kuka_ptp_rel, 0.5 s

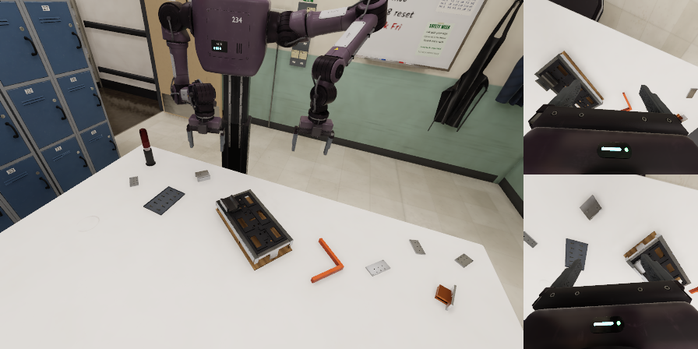R joints 0 2 -33 113 3 -112 31, 374 -35 251, -1 0 -100, 0 100 0, 110. L joints -43 114 21 117 -60 5 131, 387 362 300, 0 0 -100, 0 100 0, 110. Torso joints 902. Base. Camera 1167 209 753, -79 -2 -61, -9 99 9

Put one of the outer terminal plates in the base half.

R: PTP_REL {A1 5.59, A2 7.13, A3 -8.66, A4 -0.23, A5 -3.60, A6 1.23, A7 5.83}
R: GRIP(72.5)
L: PTP_REL {A1 -0.06, A2 0.06, A3 0.03, A4 -0.03, A5 0.03, A6 0.03, A7 0.03}
